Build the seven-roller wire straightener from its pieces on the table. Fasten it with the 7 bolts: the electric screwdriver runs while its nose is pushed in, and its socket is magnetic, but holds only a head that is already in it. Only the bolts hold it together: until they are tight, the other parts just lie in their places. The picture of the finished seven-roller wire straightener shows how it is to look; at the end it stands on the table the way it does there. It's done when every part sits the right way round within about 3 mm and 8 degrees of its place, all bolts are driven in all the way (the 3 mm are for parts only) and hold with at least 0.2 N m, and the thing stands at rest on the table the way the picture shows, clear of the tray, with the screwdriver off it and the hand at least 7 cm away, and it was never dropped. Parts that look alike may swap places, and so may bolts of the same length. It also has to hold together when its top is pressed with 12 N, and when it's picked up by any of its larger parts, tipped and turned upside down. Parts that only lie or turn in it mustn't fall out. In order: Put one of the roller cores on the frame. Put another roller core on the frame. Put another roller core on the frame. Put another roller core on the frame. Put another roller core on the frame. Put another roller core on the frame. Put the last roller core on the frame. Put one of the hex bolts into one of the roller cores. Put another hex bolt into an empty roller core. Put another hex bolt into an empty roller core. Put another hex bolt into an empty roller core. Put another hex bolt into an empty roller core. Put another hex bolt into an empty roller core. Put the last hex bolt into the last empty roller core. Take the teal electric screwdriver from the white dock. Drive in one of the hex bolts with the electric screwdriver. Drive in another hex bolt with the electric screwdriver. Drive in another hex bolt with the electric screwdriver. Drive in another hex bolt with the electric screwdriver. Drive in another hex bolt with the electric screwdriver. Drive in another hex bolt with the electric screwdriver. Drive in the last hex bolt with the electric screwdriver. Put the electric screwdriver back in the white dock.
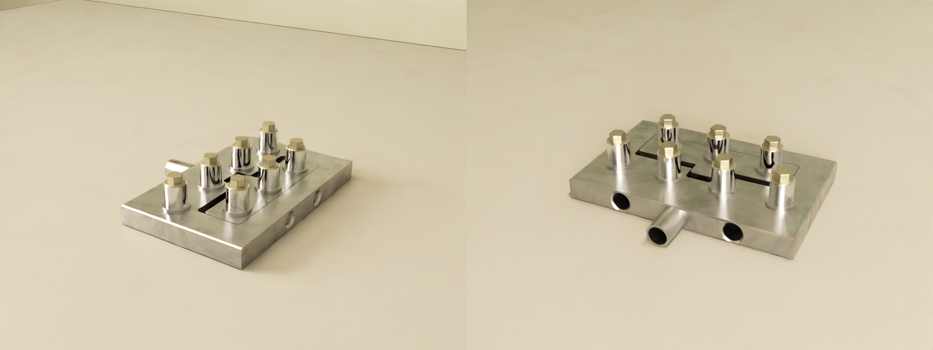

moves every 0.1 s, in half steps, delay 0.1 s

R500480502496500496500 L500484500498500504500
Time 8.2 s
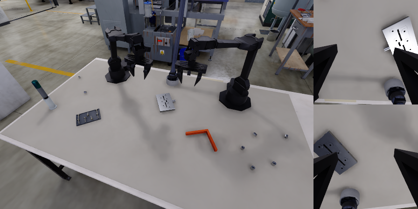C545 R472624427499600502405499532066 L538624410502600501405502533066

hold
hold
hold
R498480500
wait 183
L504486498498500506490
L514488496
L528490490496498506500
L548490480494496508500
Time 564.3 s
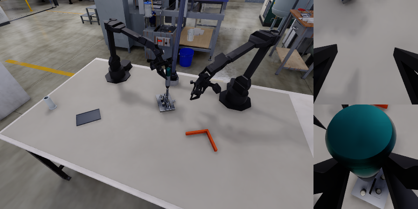C545 R514637441544572446422501438031 L551660425471595511531499595066

hold
R504486496498500498500
R502494498
R498504500500500500500
R496508500502502500500
R492510502
R490510502502502502500
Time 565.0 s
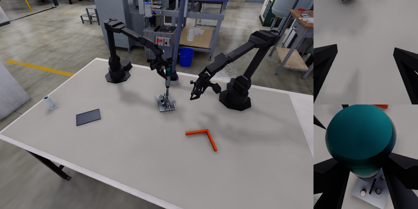C545 R514637441544572446422501437031 L551660425471595511531499595066

R488514502
R490514504502502502500
R494518504504502502500
R498520504
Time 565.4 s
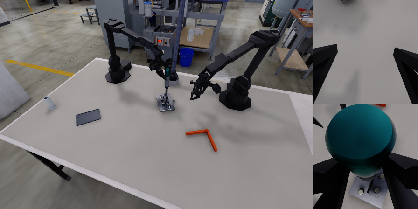C545 R512638441543572446421500438031 L551660425471595511531499595066

R500524502
hold
R496522500
hold
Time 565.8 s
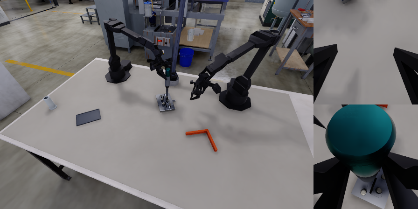C545 R513638441544572446422502438031 L551660425471595511531499595066

hold
R492524500
hold
R492526500
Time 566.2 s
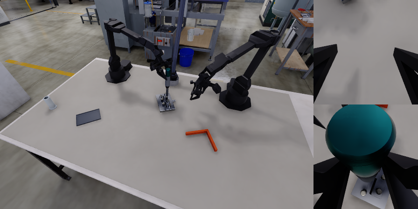C545 R513638441544572446422502438031 L551660425471595511531499595066

hold
R492528502
R492528502
hold
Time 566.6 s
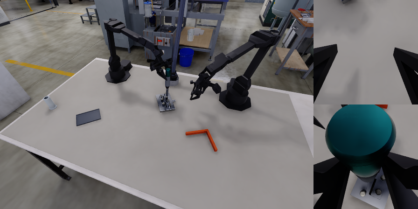C545 R513638440544571446422501438031 L551660425471595511531499595066

R492530504
hold
R500532514
R500534512
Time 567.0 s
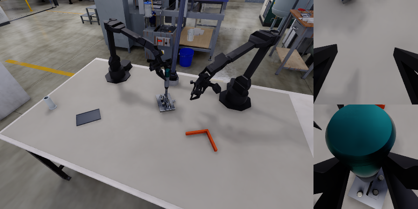C545 R512638439543572445421500439031 L551660425471595511531499595066

hold
R500534512
hold
R492536504
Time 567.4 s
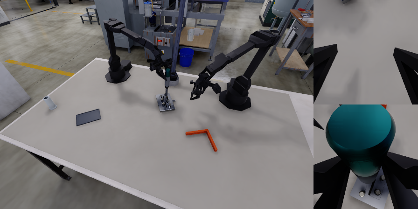C545 R513638440544571445421502438031 L551660425471595511531499595066

R484538498
hold
hold
R478530492
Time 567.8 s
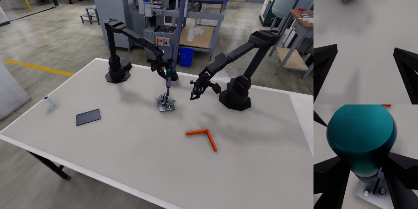C545 R515639442545571447422503437031 L551660425471595511531499595066

R478530492504504510500
R480532494
R480522494
hold
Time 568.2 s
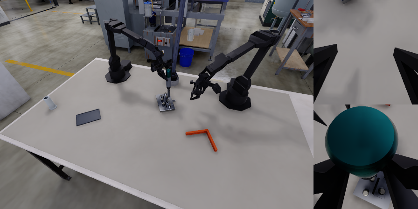C545 R515641442545572447422502438030 L551660425471595511531499595066

hold
R482514492502502508500
R482514492
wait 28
R482510492
R490478494498502498500
R498442496494502488500
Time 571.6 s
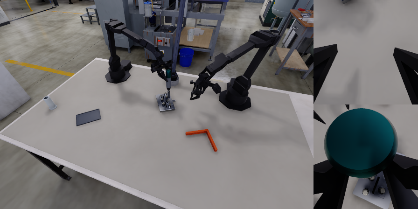C545 R515642442544572447422502438030 L551660425471595511531499595066

R500428498492502486500
R498424496
R498420496492502484500
R498422496
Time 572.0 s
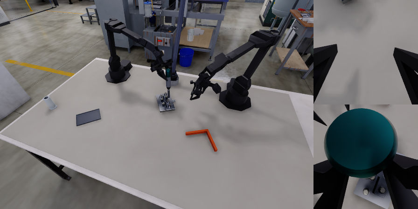C545 R514640442545572447421503438030 L551660425471595511531499595066

R498424496492502486500
R496426496490502486500
R498424496490502486500
R498424496
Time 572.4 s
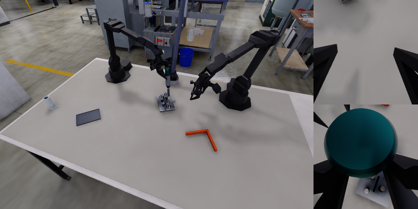C545 R513637443545571446421504439030 L551660425471595511531499595066

hold
R502436496492500486500
R502438496
hold
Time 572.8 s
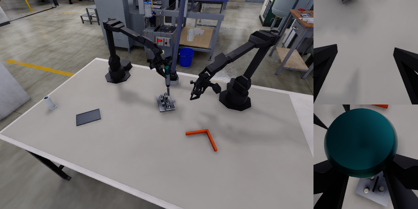C545 R513636443545571446421505439030 L551660425471595511531499595066

hold
hold
hold
hold
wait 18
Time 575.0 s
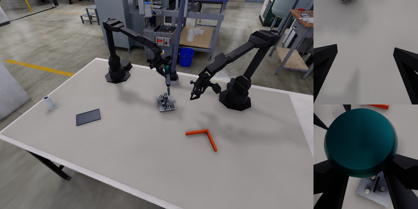C545 R513635443546570446421505439030 L551660425471595511531499595066

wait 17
R502446494
R502442494
R504438494
R504434494
hold
R506448492492500492500
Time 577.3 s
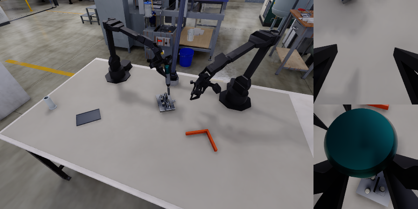C545 R513634443546570446421505439030 L551660425471595511531499595066

R506462490494500498500
R506466488496500500500
R506468488496498502500
R506468488498498502500
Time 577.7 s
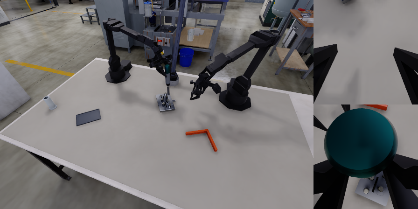C545 R513634442544571446420504440030 L551660425471595511531499595066

R506466488498500500500
R504464488498500500500
R502468488498500500500
R500474488
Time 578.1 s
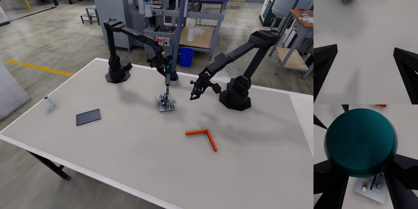C545 R513634442542574448421501439030 L551660425471595511531499595066

R498484488498502498500
R500484490
R500484490
hold
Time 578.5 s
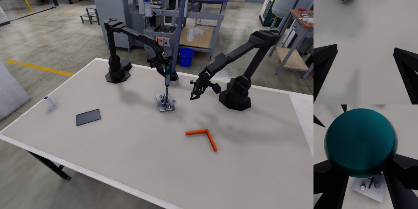C545 R513635442540576448421500439030 L551660425471595511531499595066

hold
R500478492
hold
hold
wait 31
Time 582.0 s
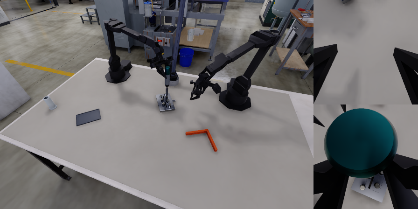C545 R513636442540576448421500439030 L551660425471595511531499595066

hold
R504474494
R506474494
R508474494496502494500
R508474494
R508474494
R510472494
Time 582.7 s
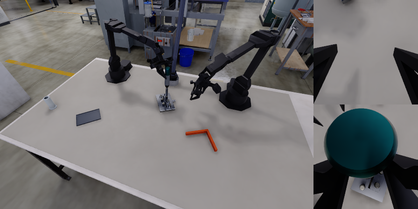C545 R513637441539576448420500440030 L551660425471595511531499595066

R510474494496500494500
R510478496
R508482496498500496500
R506484498
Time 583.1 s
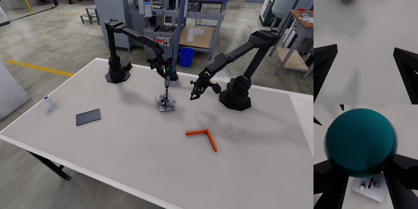C545 R513637441539576449420500440030 L551660425471595511531499595066

hold
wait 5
R502492500498500498500
R498502502500500500500
R500508504
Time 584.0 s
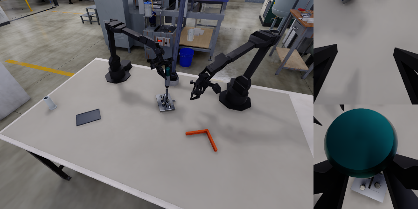C545 R513637441539576449420500440030 L551660425471595511531499595066

R500512506502500502500
R500518508502500504500
R500524508504500506500
R498526508
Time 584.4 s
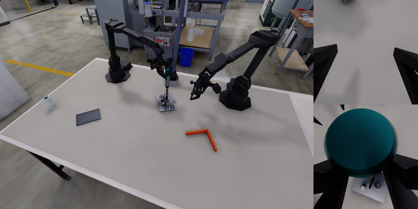C545 R513638441539576449420501440030 L551660425471595511531499595066

hold
R496524504
R494522500
R490522500504502506500
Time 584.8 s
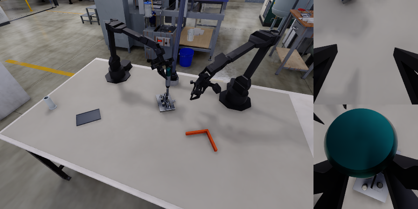C545 R514638442540576449420501440030 L551660425471595511531499595066

R492520500504502504500
R494520504
hold
R506522518
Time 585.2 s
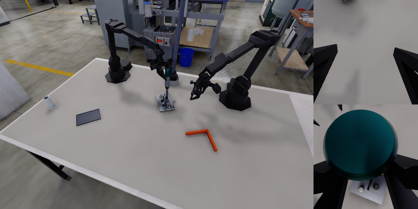C545 R512639440538576447419499441030 L551660425471595511531499595066

hold
R510524520
hold
hold
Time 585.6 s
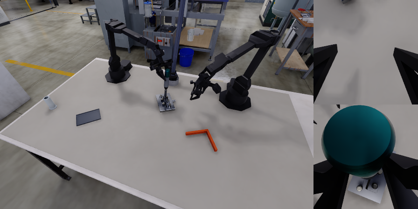C545 R512640440537577448419499441031 L551660425471595511531499595066

R510516514504498500500
hold
hold
R506502506
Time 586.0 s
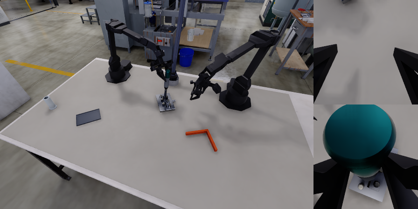C545 R512642442537578449420499441031 L551660425471595511531499595066

R506486504
hold
R508484504
hold
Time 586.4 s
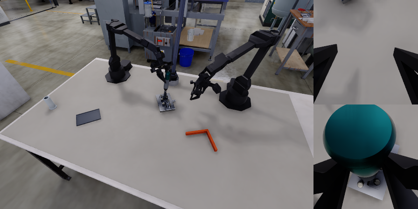C545 R512645442535580451420499441031 L551660425471595511531499595066

R508482502
R508484502
hold
hold
